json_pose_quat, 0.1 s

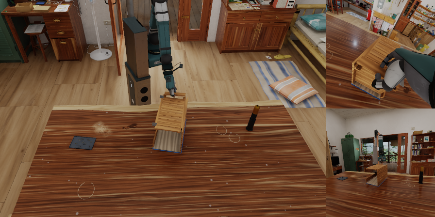R -12 -468 219, 26 -19 -95, -57 -82 1, 13, tips 18 26 107, 18 63 108, 6 45 62. Base. Camera -616 -1562 1282, 31 65 -69, 91 -42 1
{"arm": {"position": [-0.012, -0.468, 0.219], "rotation": [0.051, 0.941, -0.296, 0.152], "gripper": 0.013, "thumb": [0.018, 0.026, 0.107], "index": [0.018, 0.063, 0.108], "middle": [0.006, 0.045, 0.062]}, "base": [0.000, 0.000, 0.000]}

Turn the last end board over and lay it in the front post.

{"arm": {"position": [-0.013, -0.467, 0.213], "rotation": [0.052, 0.941, -0.296, 0.152], "gripper": 0.000, "thumb": [0.018, 0.028, 0.106], "index": [0.019, 0.056, 0.106], "middle": [0.006, 0.044, 0.063]}}
